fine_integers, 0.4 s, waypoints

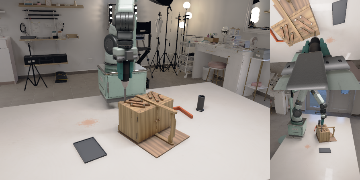R 351 -97 292, 0 0 -100, 14 -99 0, 35. Camera 1160 -374 549, -87 35 -35, 37 93 2
35069,-9721,29198,-31295,-2148,10,3501

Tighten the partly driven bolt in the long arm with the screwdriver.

35502,-9391,31236,-31345,-2149,-55,0
